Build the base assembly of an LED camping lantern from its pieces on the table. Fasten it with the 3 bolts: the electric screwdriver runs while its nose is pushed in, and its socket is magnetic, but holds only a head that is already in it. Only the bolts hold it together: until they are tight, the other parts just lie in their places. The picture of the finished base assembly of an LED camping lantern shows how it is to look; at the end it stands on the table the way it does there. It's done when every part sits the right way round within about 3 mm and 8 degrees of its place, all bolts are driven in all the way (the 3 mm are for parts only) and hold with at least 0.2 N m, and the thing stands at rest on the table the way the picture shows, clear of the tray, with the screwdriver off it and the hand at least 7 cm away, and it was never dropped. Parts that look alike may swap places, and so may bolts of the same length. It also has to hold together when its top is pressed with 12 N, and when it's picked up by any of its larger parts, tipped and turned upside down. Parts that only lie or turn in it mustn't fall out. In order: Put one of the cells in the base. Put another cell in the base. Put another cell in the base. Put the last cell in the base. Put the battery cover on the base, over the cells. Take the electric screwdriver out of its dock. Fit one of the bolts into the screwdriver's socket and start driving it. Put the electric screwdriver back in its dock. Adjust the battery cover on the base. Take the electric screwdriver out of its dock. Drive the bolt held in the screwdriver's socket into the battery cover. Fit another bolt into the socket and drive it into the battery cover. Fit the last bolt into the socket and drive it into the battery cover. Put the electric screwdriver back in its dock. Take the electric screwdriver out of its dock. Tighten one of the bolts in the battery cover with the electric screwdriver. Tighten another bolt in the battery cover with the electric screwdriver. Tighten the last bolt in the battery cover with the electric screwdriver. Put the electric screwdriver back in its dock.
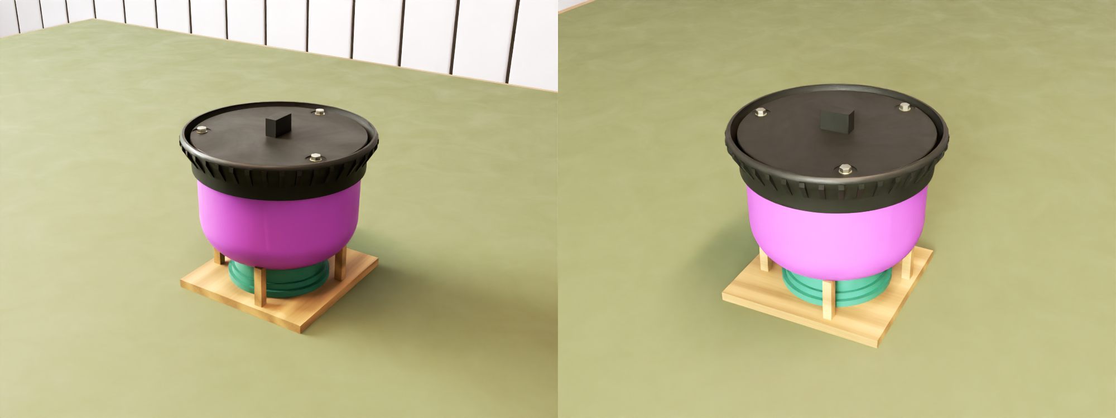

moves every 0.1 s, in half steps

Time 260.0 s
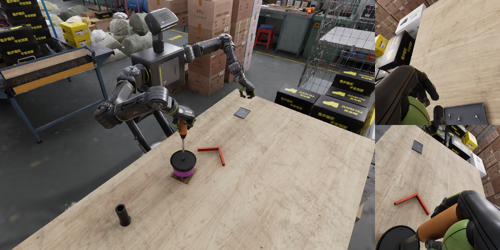C539 R494643420500600500584500555028t515526624i524570625m506568625r490543556l478542551e414631426 L597687546500600500405500531002t517465606i518440608m506457574r490459566l479461559e564620628

L507512514500536500500
L507512514500536500500
L508510516498536501500
Rt500520494 L506514517498538501500
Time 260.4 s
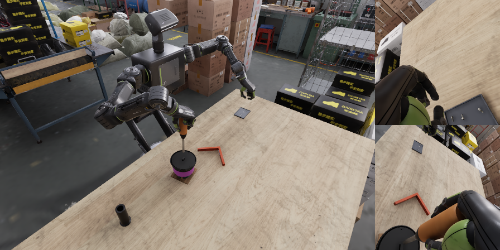C539 R494643420500600500584500555028t515526624i524570625m506568625r490543556l478542551e414631426 L599690550499600500417500556002t517465606i518440608m506457574r490459566l479461559e559624635

L506512517500536500500
L506512517500536500500
L506512515500538500500
Rt502520494 L504512518500538500500
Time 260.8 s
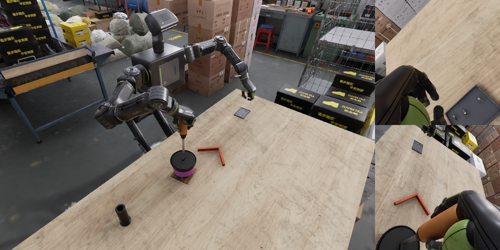C539 R494643420500600500584500555028t514526624i524570625m506568625r490543556l478542551e414631426 L600693552499600500433500574002t517465606i518440608m506457574r490459566l479461559e556626639

L506512517500536500500
L507512514499536498500
L505512513499536498500
L504514516500536500500
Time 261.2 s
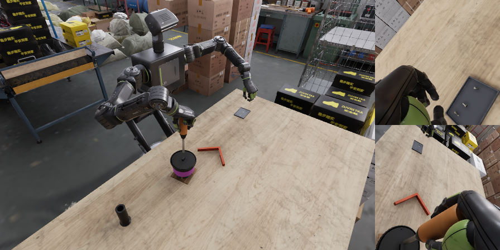C539 R494643420500600500584500555028t514526624i524570625m506568625r490543556l478542551e414631426 L602696555500600500455500589002t517465606i518440608m506457574r490459566l479461559e555627640

L506514515500538500500
L505512513500536500500
L502512510500532500500
L501508508497526499500
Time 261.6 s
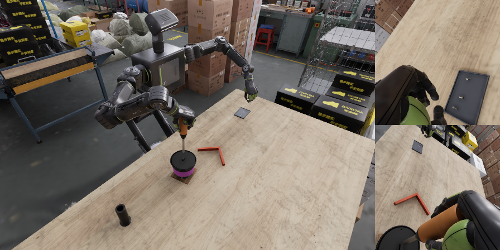C539 R494643420500600500584500555028t514526624i524570625m506568625r490543556l478542551e414631426 L603700558500600500482500598002t517465606i518440608m506457574r490459566l479461559e557627638

L500502504499516498500
hold
L498498501500500500500
hold
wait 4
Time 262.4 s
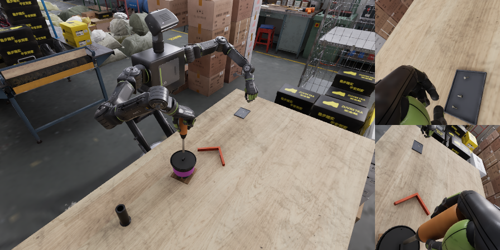C539 R494643420500600500584500555028t514526624i524570625m506568625r490543556l478542551e414631426 L603700559500600499486501599002t517465606i518440608m506457574r490459566l479461559e558627637

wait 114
Rt502521494
hold
hold
hold
hold
hold
hold
hold
hold
hold
hold
hold
hold
hold
hold
hold
hold
hold
hold
hold
hold
hold
hold
hold
hold
hold
hold
Ri499489498
hold
hold
Ri498489497
hold
hold
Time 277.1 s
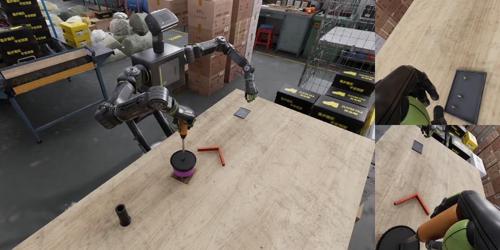C539 R494643420500600500584500555028t514526624i524570626m506568625r490543556l478542551e414631426 L603700559500600499486501599002t517465606i518440608m506457574r490459566l479461559e558627637

hold
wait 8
L495496491501504502500
L489494476500510506500
L485508461500518513500
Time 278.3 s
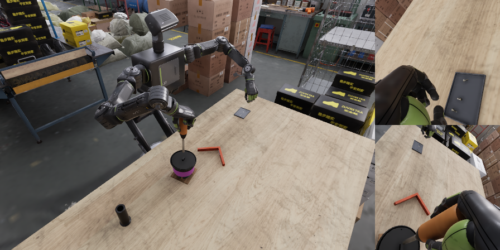C539 R494643420500600500584500555028t514526624i524570625m506568625r490543556l478542551e414631426 L602700556498600500490500599002t517465606i518440608m506457574r490459566l479461559e559626635

L483532449500524517500
L484548446500528517500
L485556448500528517500
L484550457499524515500
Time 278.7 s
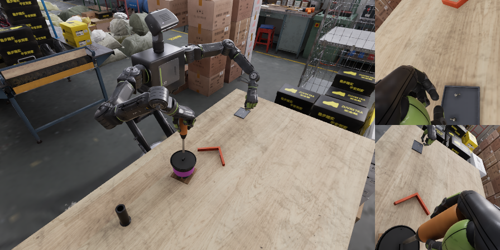C539 R494643420500600500584500555028t514526624i524570625m506568625r490543556l478542551e414631426 L599710545485599502509499600002t517465606i518440608m506457574r490459566l479461559e569628619

L484536470500518513500
L490518485500510506500
L494506496
hold
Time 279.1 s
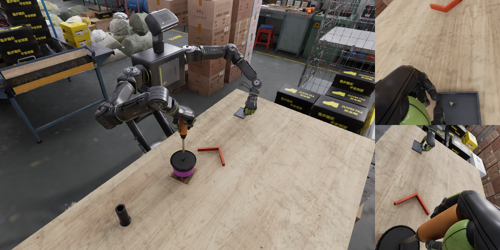C539 R494643420500600500584500555028t514526624i524570625m506568625r490543556l478542551e414631426 L597715540479598504518500598002t517465606i518440608m506457574r490459566l479461559e572632612

L498498501500500500500
hold
hold
hold
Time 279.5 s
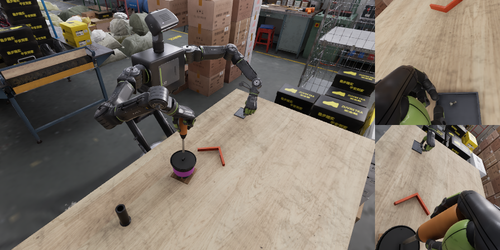C539 R494643420500600500584500555028t514526624i524570625m506568625r490543556l478542551e414631426 L597715540479598504518500598002t517465606i518440608m506457574r490459566l479461559e572632611

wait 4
Ri498489497
hold
hold
L493500503
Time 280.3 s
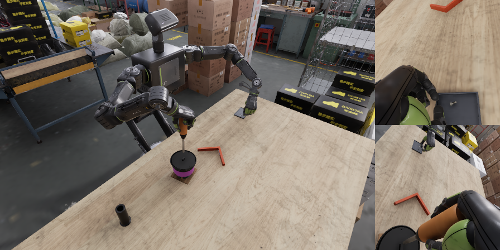C539 R494643420500600500584500555028t514526624i524570625m506568625r490543556l478542551e414631426 L597715540479598504518500598002t517465606i518440608m506457574r490459566l479461559e572632611

L481504507497500499500
L473508508
L473510508498500501500
L479512506498500501500
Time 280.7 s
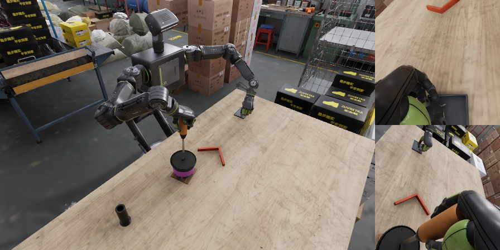C539 R494643420500600500584500555028t514526624i524570625m506568625r490543556l478542551e414631426 L592718542479598503518501598002t517465606i518440608m506457574r490459566l479461559e571633615

L489514504
L496510501
hold
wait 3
Rm501490496
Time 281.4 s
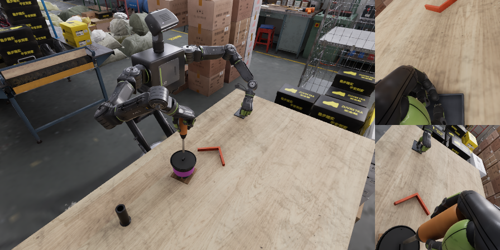C539 R494643420500600500584500555028t514526624i524570625m506568625r490543556l478542551e414631426 L591720542479598502518502598002t517465606i518440608m506457574r490459566l479461559e570634615

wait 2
L500500500
hold
Rt503521494 L498500501
hold
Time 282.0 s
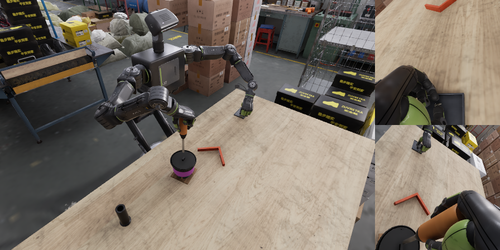C539 R494643420500600500584500555028t514526624i524570625m507568625r490543556l478542551e414631426 L591720542479598502518502598002t517465606i518440608m506457574r490459566l479461559e571634614

L498500501
hold
L497500499
Rt501521493 Lt500497500i500503500
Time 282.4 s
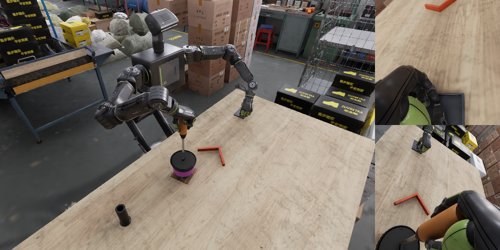C539 R494643420500600500584500555028t515526624i524571625m507568625r490543556l478542551e414631426 L591720542479598502518502598001t517465606i518441607m506457574r490459566l479461559e571634614

L498500501t500496500i500504501
Lt500496500i500504501
Rt501521494 Li501504500
Li501505500
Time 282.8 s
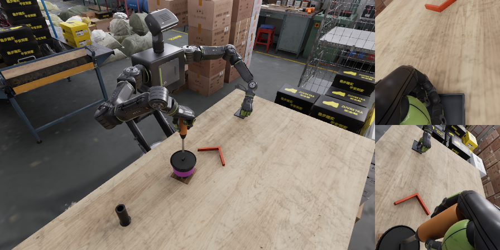C539 R494643420500600500584500555028t515526624i524571625m507568625r490543556l478542551e414631426 L591720541479598502518502598000t518461606i519446608m506457574r490459566l479461559e571634614

Lt500497500
Lt500496500
Lt500500499i500501499r500500499
Lt500498497i500503497m500500498r500500497l500500498
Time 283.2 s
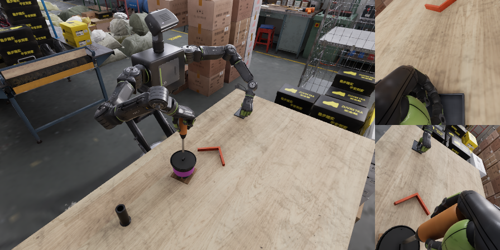C539 R494643420500600500584500555028t515526624i524571625m507568625r490543556l478542551e414631426 L591720541479598502518502598000t517460607i519448608m506457574r490459566l479461559e571634614

Lm500500497
Lt501497498i501504498m500500497r500500497l501500497
Lm500500497r500500497
Lm500500497l500500498
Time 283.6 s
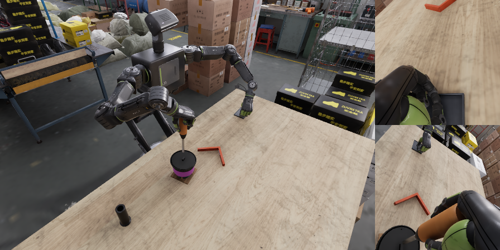C539 R494643420500600500584500555028t515526624i524571625m507568625r490543556l478542551e414631426 L591720541479598502518502598000t518461606i520448608m506457570r490459562l480461556e571634614

L498500501t500496499m500500497r500500497l500500498
Lm500500497r500500497l500500498
Lm500500497l500499498
Lr500499498
Lm500499498l500499499
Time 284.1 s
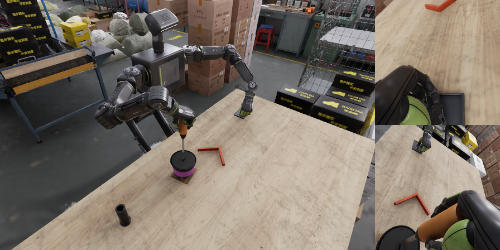C539 R494643420500600500584500555028t515526624i524571625m507568625r490543556l478542551e414631426 L591720541479598502518502598000t518461606i520448608m506456565r490459558l479460553e571634614

Ll500499499
Lr499499499
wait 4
L498498501
hold
Rm499490496
hold
Rt501521494
hold
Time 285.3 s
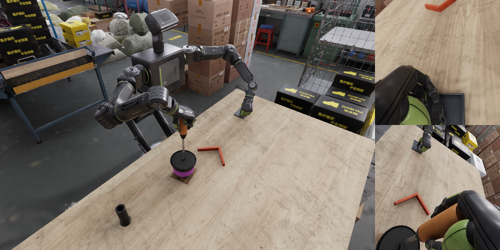C539 R494643420500600500584500555028t515526624i524571625m506568625r490543556l478542551e414631426 L591720541479598502518502598000t518461606i520448608m506456565r490458558l479459553e571634614

hold
Le443660541
hold
Li500503498
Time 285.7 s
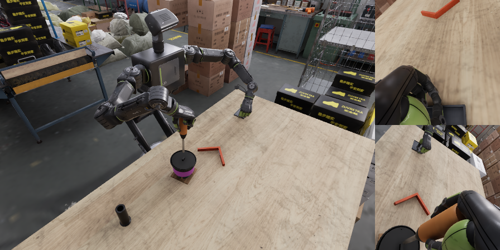C539 R494643420500600500584500555028t515526624i524571625m506568625r490543556l478542551e414631426 L588720537478598501523504597000t517462606i520449608m506456565r490458558l479459553e569642615

Rt501521494 L521504533t501495498
hold
hold
hold
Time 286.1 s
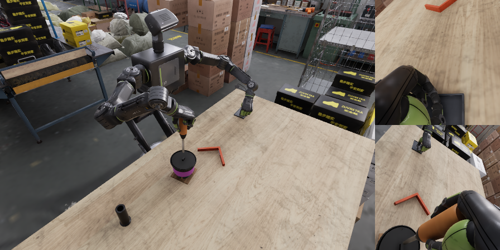C539 R493643420500600500584500555028t514526624i524570625m506568625r490543556l478542551e414631426 L591720541479598502518502598000t517461606i519448608m506456565r490458558l479459553e563654620

hold
hold
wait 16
L498496501499500498500
L496492501
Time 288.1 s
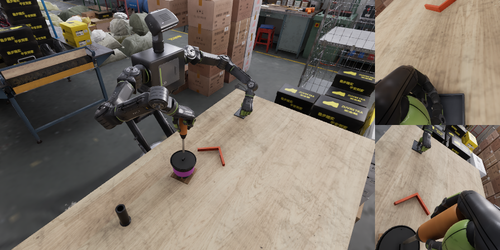C539 R494643420500600500584500555028t514526624i524570625m506568625r490543556l478542551e414631426 L591720541480598502518502598000t517461606i519448608m506456565r490458558l479459553e563654620

L496488501499502496500
L499480503500504494500
L496472501498504490500t501497499
L492466495498504488500
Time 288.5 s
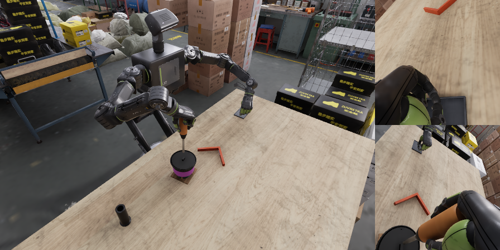C539 R494643420500600500584500555028t514526624i524570625m506568625r490543556l478542551e414631426 L591716541486599501521502598000t517461606i519448608m506456565r490458558l479459553e563652622

L487462482496508484500
L480458465494510479500
L467456451492512473500
L456456440491512469500
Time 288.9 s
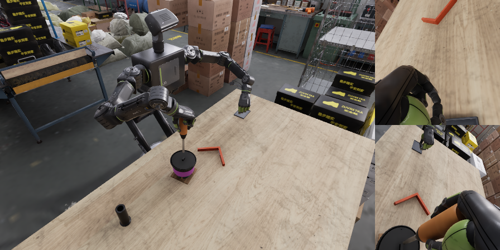C539 R494643420500600500584500555028t514526624i524570625m506568625r490543556l478542551e414631426 L586707532503600497529502596000t518461606i519448608m506456565r490458558l479459553e563649623

L454462434488514468500
L455468431486514469500
L454476430486514469500
L454478428486516469500
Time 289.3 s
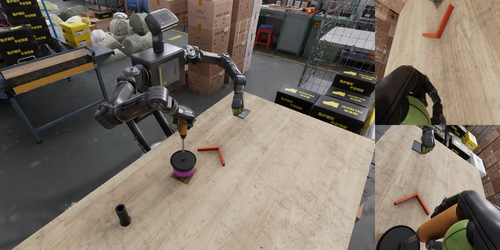C539 R494643420500600500584500555028t514526624i524570625m506568625r490543556l478542551e414631426 L577701517525596486540503592000t518461606i519448608m506456565r490458558l479459553e565651619

L454478430486514469500e512518459
L454478430484514470500
L454478430482514468500
L454480430482514468500
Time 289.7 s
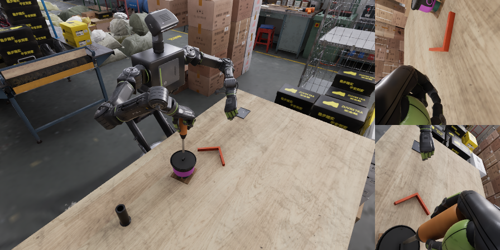C539 R493643420500600500584500555028t514526624i524570625m506568625r490543556l478542551e414631426 L568696500544585472550503587000t518461606i519448608m506456565r490458558l479459553e567656610

Rt502521494 L453482432482514470500
L456484433481514471500
L456482433481516471500
R504494505 L455480431481514471500
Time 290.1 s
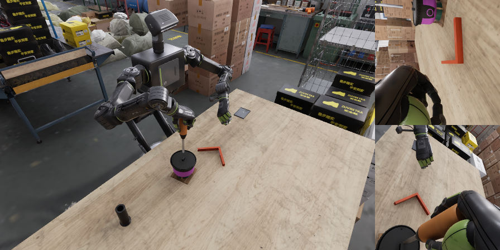C539 R494643420500600500584500555028t514526624i524570625m506568625r490543556l478542551e414631426 L559692484557569456560502580000t518461606i519448608m506456565r490458558l479459553e566665598

R520488514 L455482431479514474500
R540482526502500499500 L455484431478514474500
R562480539503498501500 L457484431475516473500
R578482548 L459486432476516475500
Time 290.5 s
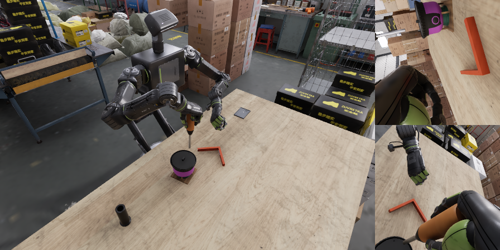C539 R504641426499600501583500556028t514526624i524570625m506568625r490543556l478542551e422630425 L549688468563548439568503573000t518460606i519448608m506456565r490458558l479459553e561673586

R584482552500496500500 L461488431476514475500
R584486552502496499500 L459488430476514475500
R586488553e577486512 L456488433474514478500
R586492553502498499500 L460490440475514479500
